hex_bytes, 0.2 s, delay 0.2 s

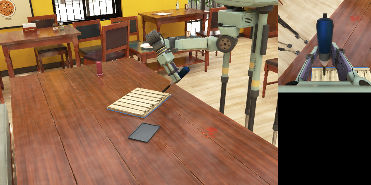R 180 540 1467, 50 81 -31, -52 -1 -85, 37. Base. Camera 690, -2 39 92, 100 5 0

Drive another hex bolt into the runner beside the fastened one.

75B80C6DD7EDA057F2D5C800800800
